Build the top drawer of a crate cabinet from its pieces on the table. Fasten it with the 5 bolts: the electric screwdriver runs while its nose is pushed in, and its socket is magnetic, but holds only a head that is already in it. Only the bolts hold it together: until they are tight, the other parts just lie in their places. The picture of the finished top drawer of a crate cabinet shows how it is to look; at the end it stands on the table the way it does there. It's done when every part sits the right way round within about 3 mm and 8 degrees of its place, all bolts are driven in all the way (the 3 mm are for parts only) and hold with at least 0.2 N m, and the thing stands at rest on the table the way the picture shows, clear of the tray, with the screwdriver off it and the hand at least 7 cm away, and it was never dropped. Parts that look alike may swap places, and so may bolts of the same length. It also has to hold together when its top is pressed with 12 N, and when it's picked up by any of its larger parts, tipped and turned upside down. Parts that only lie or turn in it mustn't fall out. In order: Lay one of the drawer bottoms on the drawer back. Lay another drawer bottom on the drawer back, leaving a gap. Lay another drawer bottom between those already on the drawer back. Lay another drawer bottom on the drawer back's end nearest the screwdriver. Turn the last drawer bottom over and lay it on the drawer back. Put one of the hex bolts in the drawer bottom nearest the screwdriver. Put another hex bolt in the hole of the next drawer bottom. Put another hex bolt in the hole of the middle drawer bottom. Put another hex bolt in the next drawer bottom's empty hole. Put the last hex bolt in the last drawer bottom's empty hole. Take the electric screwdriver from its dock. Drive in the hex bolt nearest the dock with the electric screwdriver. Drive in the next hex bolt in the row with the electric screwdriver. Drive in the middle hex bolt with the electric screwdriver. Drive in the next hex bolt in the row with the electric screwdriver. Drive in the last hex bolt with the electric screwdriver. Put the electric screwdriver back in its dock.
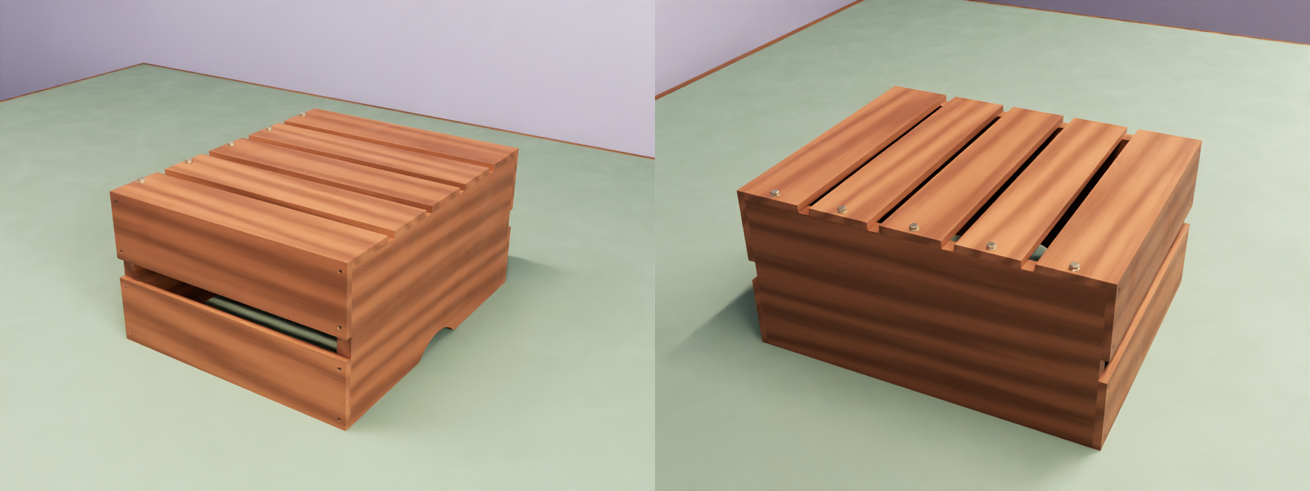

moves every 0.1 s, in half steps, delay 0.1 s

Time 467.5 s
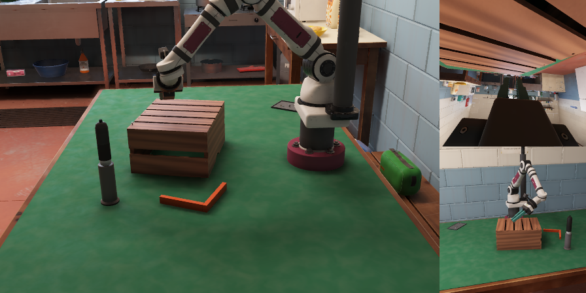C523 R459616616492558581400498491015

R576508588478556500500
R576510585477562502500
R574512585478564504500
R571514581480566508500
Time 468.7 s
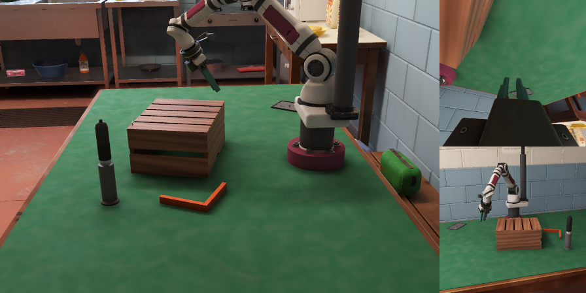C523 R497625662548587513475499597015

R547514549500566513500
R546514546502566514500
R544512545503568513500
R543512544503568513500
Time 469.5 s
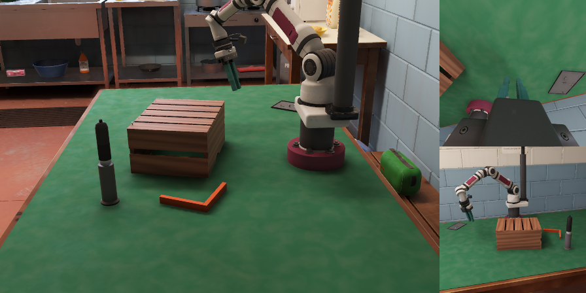C523 R515631680524595479566500575015

R539518538510568507500
R539518538511568505500
R537516537511568505500
R540514536512568504500
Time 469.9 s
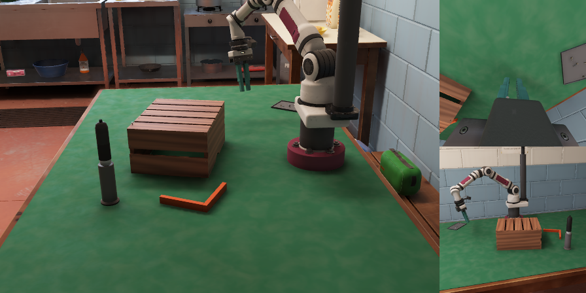C523 R524635688509597477594499534015

R539512533513568502500
R538512531513568500500
R536514530512568499500
R534516531510566498500
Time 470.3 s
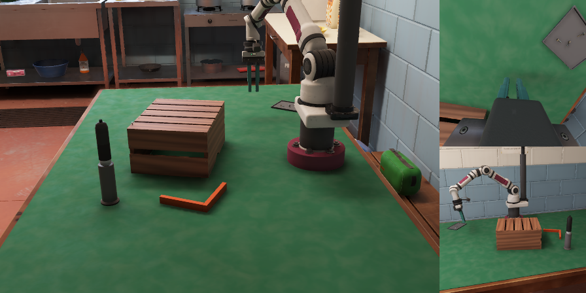C523 R532638695498599484599499486015

R534518531511568496500
R535518529511568496500
R536516527510568494500
R532512525508566493500
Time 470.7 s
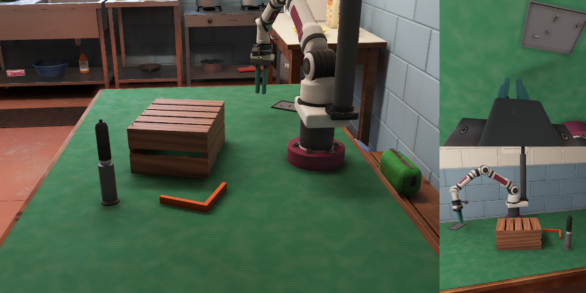C523 R539642700495600492581499441015

R520508517504544496500
R507502508503518499500
hold
hold
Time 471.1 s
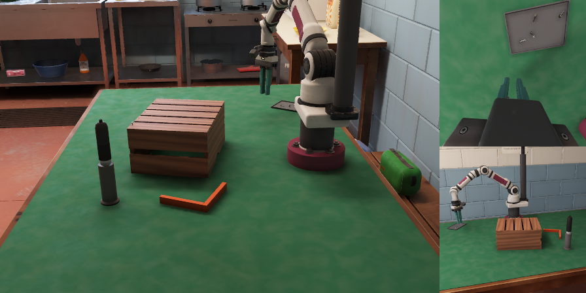C523 R541642703496600495567499426015

hold
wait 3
R502502501501504498500
R512506511502526496500
R526512520504552493500
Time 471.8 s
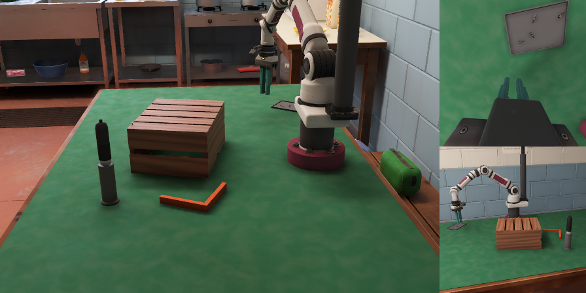C523 R542643703497600496562499421015

R532516525505566491500
R533516528505570491500
R534516526505570491500
R535516524503568490500
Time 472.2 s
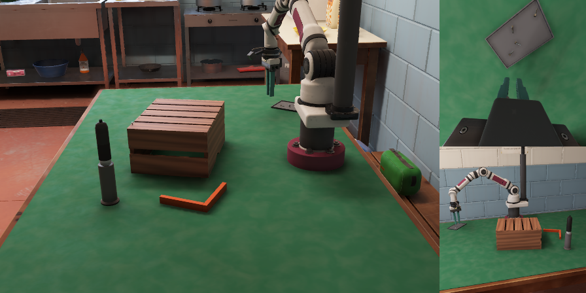C523 R549646709502600499518498402015

R533518523503568490500
R531520523500568491500
R529522522500562491500
R524526519499552493500
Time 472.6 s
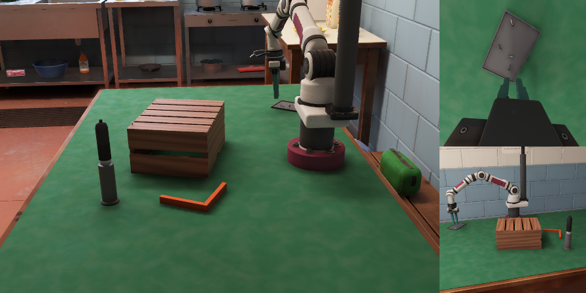C523 R555650713508600496470498405015

R514530512500532496500
R506530505501514498500
R502518501
R500506500
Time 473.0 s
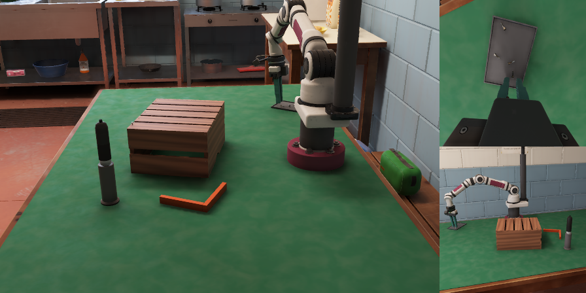C523 R557656715509599494456499410015

hold
hold
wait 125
R502506501500498500500
R503510499
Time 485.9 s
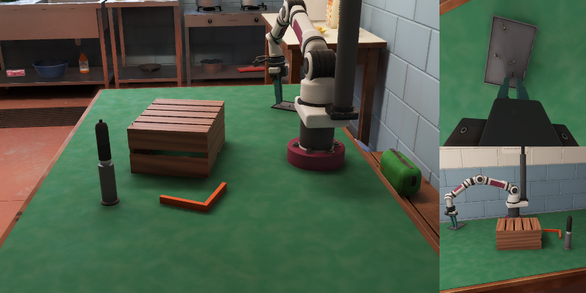C523 R557656715509599495457499410015

R501514498502498501500
R500514500502498501500
R502512501
R502508501
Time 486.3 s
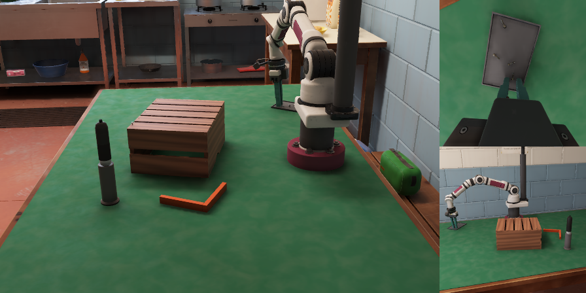C523 R557659715509599495458500409015

hold
R500504500
R500504500500500500485
hold
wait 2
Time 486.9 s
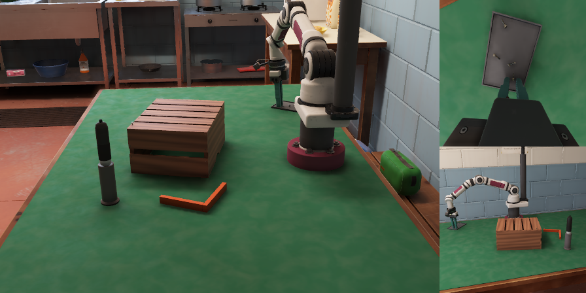C523 R558659715509600496458500409006

hold
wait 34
R501494498
R499480497
R484458487502496505500
